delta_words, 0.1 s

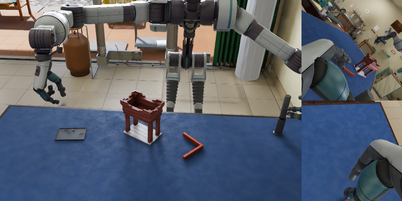R -392 719 1117, 42 88 21, -59 44 -68, 8, tips 22 38 153, 23 79 155, 9 55 93. L 690 822 1214, -75 16 64, 65 -1 76, 119, tips 22 13 152, 30 -129 153, 6 -130 154. Base. Camera 1803, 0 55 83, 100 0 0

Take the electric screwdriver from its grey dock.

R right 0 close 1t500500500i500500499m500500499 L right 5 down 23 away 22 tipaway 6 cw 4 tipleft 5t500500500i500500500m500500500 B500500500
